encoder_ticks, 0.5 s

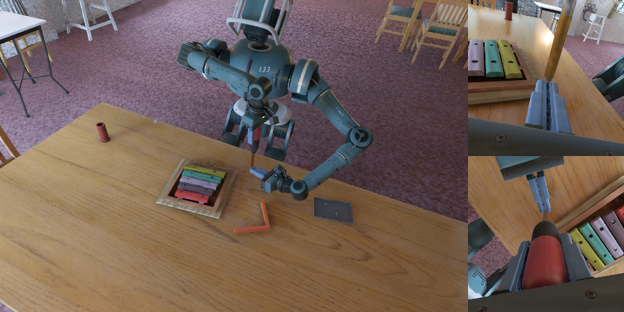R joints 117 -10 -99 76 -61 85 9, 374 136 1016, -1 -2 -100, 96 -27 0, 35. L joints 51 59 -79 92 157 -68 70, 376 147 853, -25 -96 -16, -97 25 0, 2. Torso joints 338. Base. Camera 1203 427 1718, -67 -30 -67, -43 90 3
3375,1930,926,2914,1353,3014,2148,35,2626,2721,1151,3090,3840,1269,2842,2,338,0,0,2048

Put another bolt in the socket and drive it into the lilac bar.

3354,1934,951,2920,1319,3032,1942,0,2626,2721,1151,3090,3840,1269,2842,0,338,0,0,2048
